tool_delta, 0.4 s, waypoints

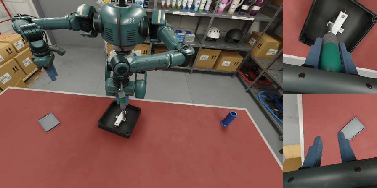R -419 420 524, -1 100 0, 28 0 -96, 30. L -66 480 416, 0 100 0, -100 0 8, 30. Base. Camera 677, 4 71 70, 100 -5 0

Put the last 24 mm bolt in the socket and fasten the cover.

R500500500 L500500507500500500471 B500500500
